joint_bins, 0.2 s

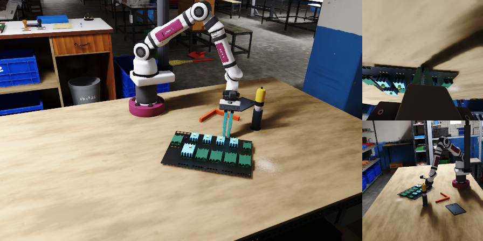R joints -47 48 105 -67 42 -58, 367 216 18, 40 -29 -87, 60 80 0, 6. Camera 1222 -380 621, -80 37 -47, 41 91 2

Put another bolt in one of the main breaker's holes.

128 127 129 128 128 128 0
